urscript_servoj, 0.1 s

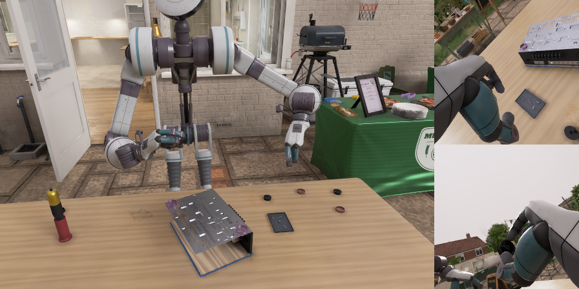R joints 9 22 -12 115 125 -38 -37, 524 -18 365, 2 100 -5, 71 2 70, 14, tips 24 34 133, 26 82 135, 9 55 79. L joints 3 60 4 122 62 -66 1, 522 396 235, 0 0 -100, -90 43 0, 28, tips 24 -24 133, 25 -92 135, 9 -55 93. Torso joints 559. Base. Camera 1485 -25 782, -90 12 -42, 13 99 -1
servoj([0.1622, 0.3801, -0.2104, 2.0139, 2.1802, -0.6612, -0.6496]) # right
rq_move(224) # right
set_thumb([0.024, 0.034, 0.133]) # right
set_index([0.026, 0.082, 0.135]) # right
set_middle([0.009, 0.055, 0.079]) # right
servoj([0.0571, 1.0474, 0.0695, 2.1308, 1.0857, -1.1576, 0.0197]) # left
rq_move(194) # left
set_thumb([0.024, -0.024, 0.133]) # left
set_index([0.025, -0.092, 0.135]) # left
set_middle([0.009, -0.055, 0.093]) # left
set_torso([0.559])
set_base([0.000, 0.000, 0.0000])

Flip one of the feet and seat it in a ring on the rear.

servoj([0.1625, 0.3361, -0.2154, 1.9933, 2.2006, -0.6846, -0.6705]) # right
rq_move(255) # right
set_thumb([0.025, 0.041, 0.131]) # right
set_index([0.027, 0.075, 0.133]) # right
set_middle([0.009, 0.056, 0.079]) # right
servoj([0.0562, 1.0472, 0.0702, 2.1312, 1.0856, -1.1571, 0.0199]) # left
rq_move(193) # left
set_index([0.024, -0.092, 0.135]) # left
set_base([0.000, 0.000, 0.0001])
